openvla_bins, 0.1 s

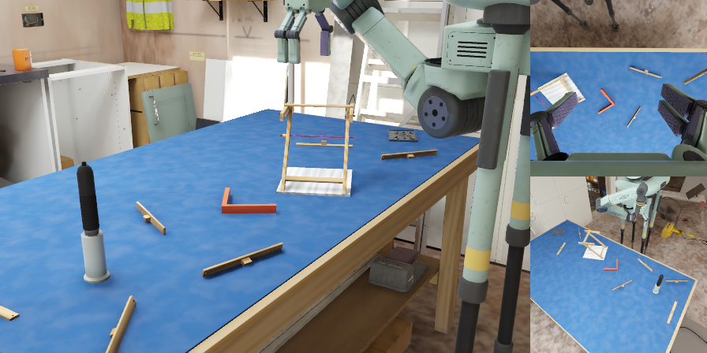R 82 -227 1126, 1 95 32, -59 26 -77, 120. Base. Camera 529, -1 -95 -32

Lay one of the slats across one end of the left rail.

128 128 128 128 128 128 255 132 140 128
